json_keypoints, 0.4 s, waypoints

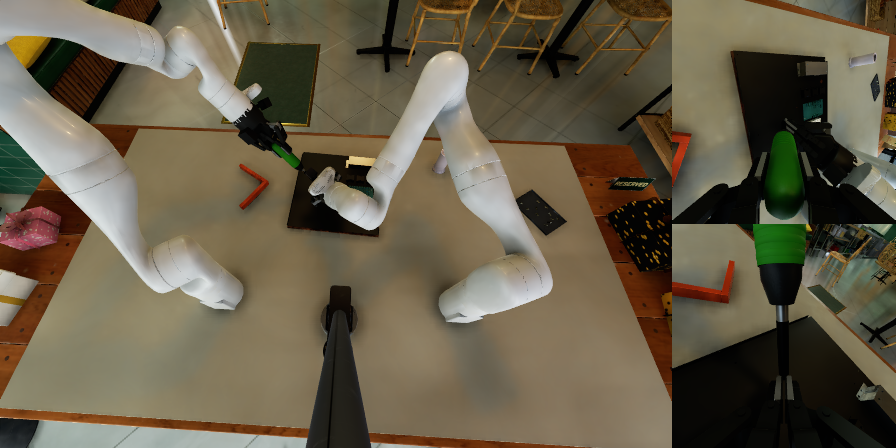R 410 83 64, 65 40 -65, 71 -62 32, 2. L 442 194 195, -9 -57 -82, -14 -81 57, 32. Camera -98 3 805, 45 2 -89, 5 -100 0
{"right": {"points": [331.9, 35.4, 141.6, 401.7, 90.2, 60.0, 417.4, 76.4, 67.2]}, "left": {"points": [452.4, 262.3, 293.4, 438.0, 173.6, 209.8, 445.4, 215.2, 180.3]}}

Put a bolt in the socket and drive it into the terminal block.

{"right": {"points": [332.2, 34.4, 139.7, 402.2, 88.9, 58.3, 416.8, 76.2, 64.9]}, "left": {"points": [452.5, 262.9, 293.6, 439.4, 177.5, 207.8, 445.4, 211.0, 183.7]}}
